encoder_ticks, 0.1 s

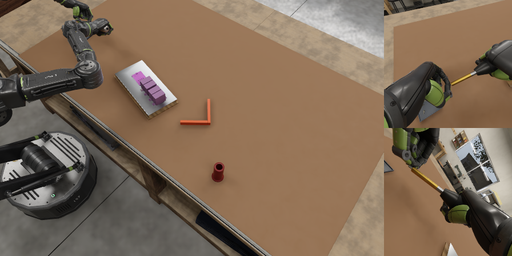R joints 85 33 -90 102 25 -72 62, 616 -109 879, 42 -22 -88, 90 25 36, 0, tips 36 64 103, 20 35 72, 6 34 72, -9 30 68, -20 29 65. L joints 89 28 -86 77 88 -59 58, 591 33 885, -25 -47 -84, -97 7 25, 0, tips 17 -41 106, 19 -51 108, 7 -45 64, -10 -43 57, -22 -42 52. Torso joints 298. Base. Camera -36 -1171 1863, 42 35 -84, 64 -77 0
3014,2419,1022,3205,2331,1228,2755,0,36,64,103,20,35,72,6,34,72,-9,30,68,-20,29,65,3061,2372,1074,2929,3045,1373,2712,0,17,-41,106,19,-51,108,7,-45,64,-10,-43,57,-22,-42,52,298,0,0,2048

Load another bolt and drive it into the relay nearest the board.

3018,2430,1025,3210,2338,1229,2748,0,34,75,96,21,43,55,6,41,53,-10,40,49,-21,40,48,3061,2372,1074,2929,3044,1372,2712,0,18,-44,105,20,-47,106,7,-45,66,-10,-42,58,-21,-41,53,298,0,0,2048
